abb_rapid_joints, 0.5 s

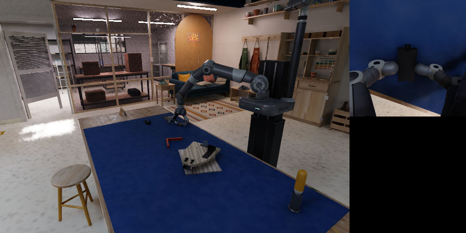R joints 52 68 -16 73 10 47 -26, 372 -579 4, 1 -2 -100, 48 -88 2, 29, tips 0 -29 156, 30 116 164, 0 23 157, -30 115 165. Torso joints 819. Base. Camera 1268 894 690, -46 -82 -33, -87 50 -2
MoveAbsJ [52.0,68.4,-15.7,73.2,10.3,47.1,-26.1], vmax, fine, tool0;
g_MoveTo 29.4;
Set_thumb [0.0,-29.5,156.5];
Set_index [30.3,116.0,164.1];
Set_middle [0.0,23.2,157.5];
Set_ring [-30.3,115.5,164.9];
Set_torso [819.4];
Set_base [0.0,0.0,0.0];

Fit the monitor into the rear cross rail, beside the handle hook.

MoveAbsJ [52.0,68.9,-15.8,72.7,9.9,48.2,-26.1], vmax, fine, tool0;
g_MoveTo 38.4;
Set_thumb [0.0,-31.1,158.8];
Set_index [30.3,126.5,155.6];
Set_middle [0.0,30.2,160.8];
Set_ring [-30.3,126.7,154.8];
Set_base [0.2,0.0,0.0];
